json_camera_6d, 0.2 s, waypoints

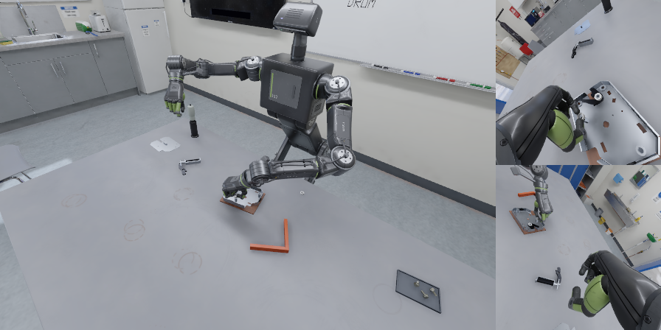R -302 -227 1023, -2 78 62, -2 62 -78, 14, tips 17 27 106, 17 67 107, 6 43 74, -10 40 66, -21 39 59. L -53 130 921, -3 76 65, 90 30 -31, 4, tips 18 -33 107, 18 -58 109, 7 -45 63, -10 -43 56, -22 -42 51. Base. Camera 714, 2 -78 -63
{"right": {"position": [-0.302, -0.227, 1.023], "rotation": [1.000, 0.024, -0.002, -0.017, 0.622, -0.782], "gripper": 0.014, "thumb": [0.017, 0.027, 0.106], "index": [0.017, 0.067, 0.107], "middle": [0.006, 0.043, 0.074], "ring": [-0.010, 0.040, 0.066], "little": [-0.021, 0.039, 0.059]}, "left": {"position": [-0.053, 0.130, 0.921], "rotation": [0.436, -0.572, 0.695, 0.899, 0.303, -0.315], "gripper": 0.004, "thumb": [0.018, -0.033, 0.107], "index": [0.018, -0.058, 0.109], "middle": [0.007, -0.045, 0.063], "ring": [-0.010, -0.043, 0.056], "little": [-0.022, -0.042, 0.051]}, "base": [0.000, 0.000, 0.000]}

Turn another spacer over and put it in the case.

{"right": {"position": [-0.302, -0.227, 1.023], "rotation": [1.000, 0.023, -0.003, -0.016, 0.622, -0.783], "gripper": 0.014, "thumb": [0.017, 0.027, 0.106], "index": [0.017, 0.067, 0.107], "middle": [0.006, 0.043, 0.074], "ring": [-0.010, 0.040, 0.066], "little": [-0.022, 0.040, 0.059]}, "left": {"position": [-0.055, 0.134, 0.923], "rotation": [0.436, -0.585, 0.684, 0.900, 0.294, -0.322], "gripper": 0.000, "thumb": [0.019, -0.038, 0.104], "index": [0.019, -0.053, 0.106], "middle": [0.007, -0.045, 0.063], "ring": [-0.010, -0.043, 0.055], "little": [-0.021, -0.041, 0.051]}, "base": [0.000, 0.000, 0.000]}
